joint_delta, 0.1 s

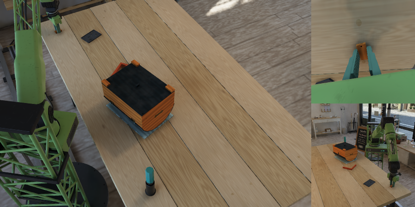R joints -16 56 89 1 36 -120, 922 257 1, 0 0 -100, 69 72 0, 21. Torso joints 617. Base. Camera -706 -661 1368, 63 10 -77, 15 -99 -1

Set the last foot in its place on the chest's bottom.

R501495500500504499479
